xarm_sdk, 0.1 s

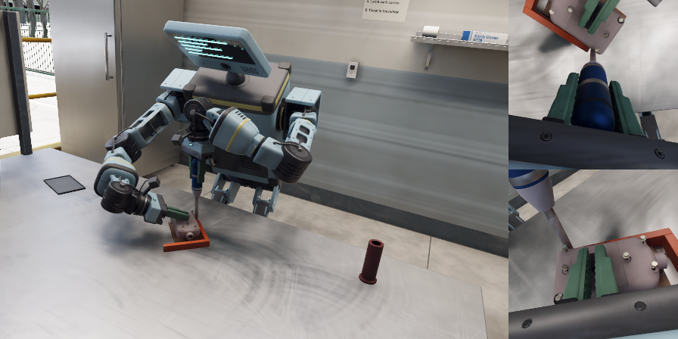R 499 10 52, -59 71 -37, 77 64 1, 7. L 444 19 165, 0 2 -100, -50 -87 -2, 33. Base. Camera 1410 498 603, -90 -28 -35, -33 94 10
right.set_servo_cartesian([498.9, 10.1, 51.9, 178.6, -68.2, 131.4])
right.set_gripper_position(51)
left.set_servo_cartesian([444.0, 18.9, 165.1, -179.0, 0.3, -29.8])
left.set_gripper_position(255)
base.move(0.0, 0.0, 0.0)

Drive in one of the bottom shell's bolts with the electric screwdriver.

right.set_servo_cartesian([498.2, 11.2, 49.0, 179.0, -67.9, 130.7])
right.set_gripper_position(0)
left.set_servo_cartesian([444.0, 16.8, 162.6, -180.2, -0.3, -29.8])
left.set_gripper_position(1)
base.move(0.0, 0.2, 0.0)
